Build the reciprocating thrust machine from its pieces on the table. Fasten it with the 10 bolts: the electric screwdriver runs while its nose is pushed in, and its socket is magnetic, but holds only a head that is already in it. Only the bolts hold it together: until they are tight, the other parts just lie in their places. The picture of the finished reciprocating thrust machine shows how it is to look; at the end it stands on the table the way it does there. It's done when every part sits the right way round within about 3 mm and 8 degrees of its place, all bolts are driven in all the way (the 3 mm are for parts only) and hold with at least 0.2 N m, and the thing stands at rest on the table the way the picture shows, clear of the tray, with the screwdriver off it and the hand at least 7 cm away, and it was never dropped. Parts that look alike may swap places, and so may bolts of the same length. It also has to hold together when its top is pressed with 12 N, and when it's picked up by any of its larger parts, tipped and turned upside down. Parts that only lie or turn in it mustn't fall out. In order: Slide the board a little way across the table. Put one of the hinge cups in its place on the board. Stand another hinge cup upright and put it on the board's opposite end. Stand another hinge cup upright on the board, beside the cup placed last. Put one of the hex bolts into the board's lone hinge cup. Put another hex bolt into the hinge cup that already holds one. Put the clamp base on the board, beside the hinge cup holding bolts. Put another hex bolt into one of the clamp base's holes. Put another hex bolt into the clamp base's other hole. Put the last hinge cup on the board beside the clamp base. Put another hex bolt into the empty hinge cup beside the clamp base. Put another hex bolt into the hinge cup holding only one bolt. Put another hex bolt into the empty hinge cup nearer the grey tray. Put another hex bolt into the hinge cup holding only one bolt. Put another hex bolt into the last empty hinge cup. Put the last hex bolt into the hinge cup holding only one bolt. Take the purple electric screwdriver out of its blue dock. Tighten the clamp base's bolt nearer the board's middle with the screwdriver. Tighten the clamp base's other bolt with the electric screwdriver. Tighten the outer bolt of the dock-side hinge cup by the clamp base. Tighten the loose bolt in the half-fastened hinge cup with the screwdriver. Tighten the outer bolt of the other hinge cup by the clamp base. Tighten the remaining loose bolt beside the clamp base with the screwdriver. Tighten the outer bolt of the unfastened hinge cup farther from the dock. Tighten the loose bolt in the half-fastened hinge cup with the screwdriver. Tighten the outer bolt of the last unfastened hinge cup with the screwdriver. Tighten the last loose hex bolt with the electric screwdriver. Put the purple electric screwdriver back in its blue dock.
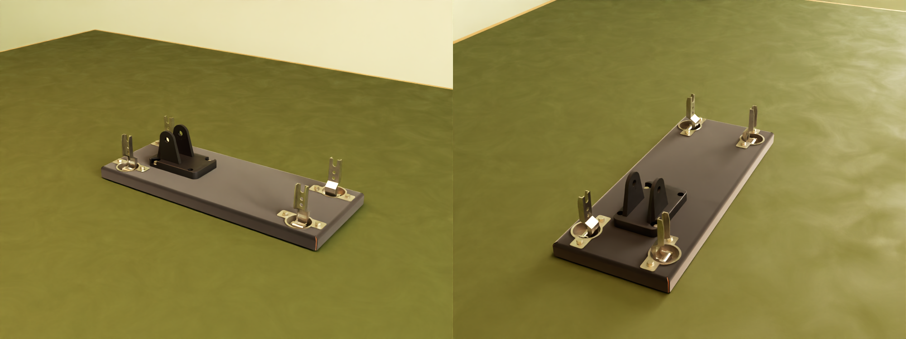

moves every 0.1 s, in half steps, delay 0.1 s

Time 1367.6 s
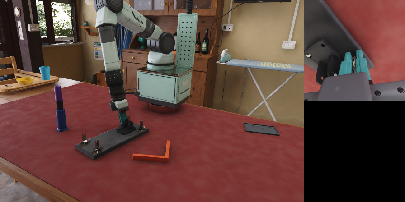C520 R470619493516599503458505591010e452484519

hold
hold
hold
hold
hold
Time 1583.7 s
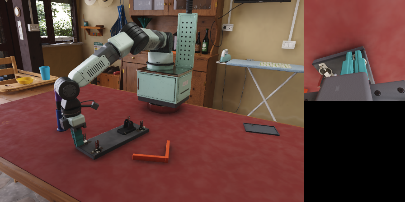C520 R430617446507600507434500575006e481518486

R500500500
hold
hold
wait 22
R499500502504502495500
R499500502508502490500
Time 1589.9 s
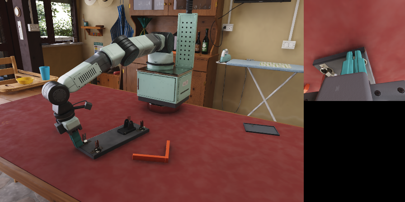C520 R430618445520596518434500575004e471531490

hold
hold
hold
hold
hold
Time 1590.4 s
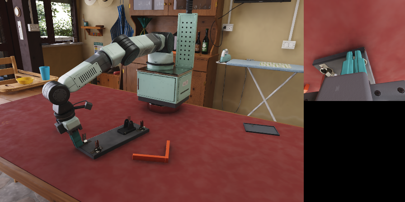C520 R430618446520597517434500575004e472531489

hold
hold
hold
hold
hold
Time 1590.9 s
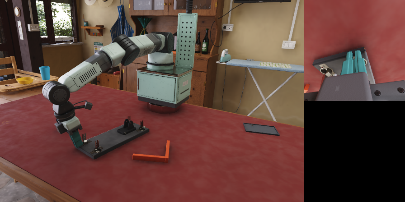C520 R430618446520597517434500575004e472530489

hold
hold
hold
hold
hold
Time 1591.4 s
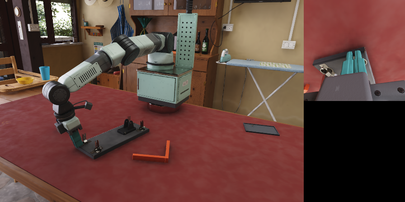C520 R430618445520597517434500575004e472530489

hold
hold
hold
hold
hold
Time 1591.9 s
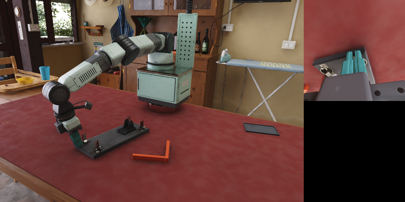C520 R430618445520597517434500575004e472530489

hold
hold
hold
hold
hold
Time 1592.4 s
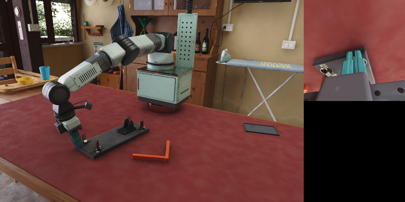C520 R430618445520597517434500575004e472530489

hold
hold
hold
hold
hold
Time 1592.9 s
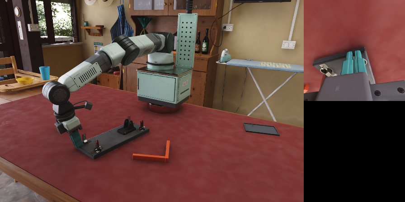C520 R430618445520597517434500575004e472530489

hold
hold
hold
hold
hold
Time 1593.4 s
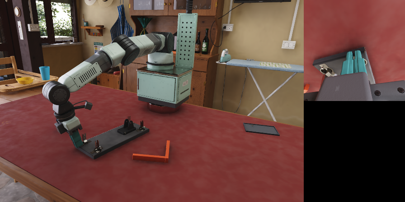C520 R430618445520597517434500575004e472530489

hold
hold
hold
hold
hold
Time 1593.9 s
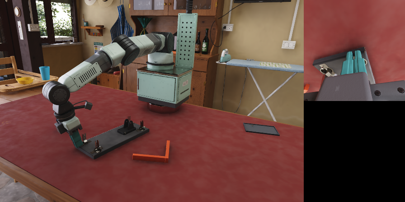C520 R430618445520597517434500575004e472530489

hold
hold
hold
R498486499
R498470499
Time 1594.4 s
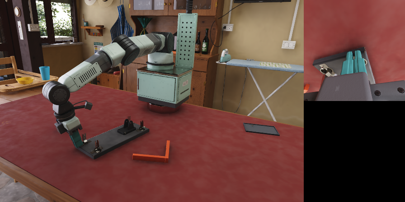C520 R430618446520597517434500575004e472530489

R502456501
R507450503
R528460506500492500500
R554478514500484500500
R579492522499478502500
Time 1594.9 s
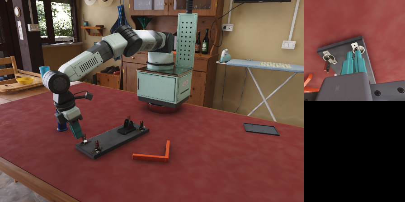C520 R432608446519597517433500574004e476520488

R593498525497476503500
R600502525497474503500e594436489
R597502526499474504500
R603500527497472503500
R599500527495474502500
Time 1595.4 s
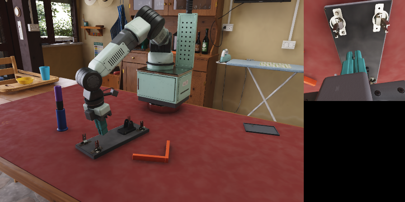C520 R456608452513598518418500557004e499502484

R601500526495474502500
R601500526495474502500
R600500525492474503500
R598500524492474503500e568460524
R602500524492474503500
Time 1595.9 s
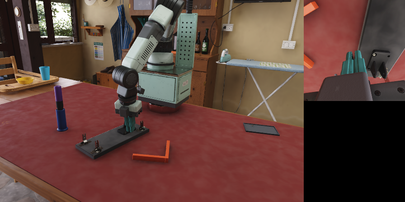C520 R483608459506599514407500536004e517488488

R602502524490474503500
R600502523489474502500
R601502521489474500500
R601502521487474499500
R599500521487474499500
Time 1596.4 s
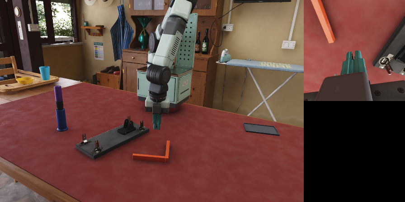C520 R510608466501600506401500512004e532479496

R601500521485474499500
R603500522485474499500
R603500522484474498500
R603500522484474498500
R603500522482474495500
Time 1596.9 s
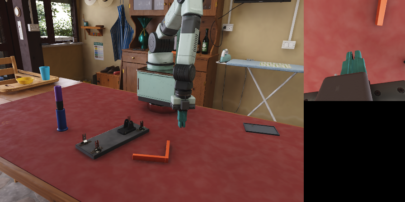C520 R537608472501600492401501488004e540473502

R603500522482474495500
R603498522481474495500
R604498520481474493500e503510493
R605498521482474491500
R607498522480474490500
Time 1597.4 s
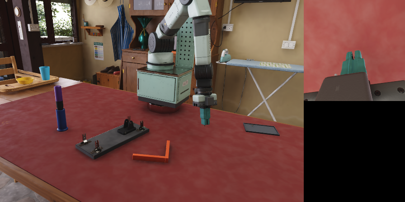C520 R564608477509597477407500464004e542472504

R609498522481474488500
R605500523482474487500
R607498524480474486500
R607498524480474486500
R610498525480472484500
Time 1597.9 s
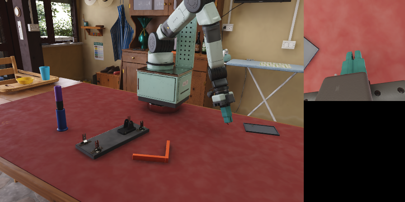C520 R595608484527589463419501441004e552480502

R609496522479472481500e531540491
R607496524480474480500
R608496526483474478500
R606496525483474478500
R600498525483476478500
